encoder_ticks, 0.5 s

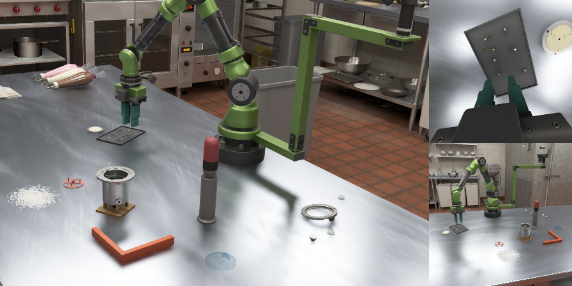R joints 48 24 -8 116 -7 47 -90, 212 -304 50, -1 0 -100, 33 -94 0, 26. Camera 1037 1230 657, -57 -74 -36, -81 59 6
2592,2323,1956,3370,1964,2577,1018,26

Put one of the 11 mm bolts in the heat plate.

2603,2336,1966,3379,1975,2550,995,26
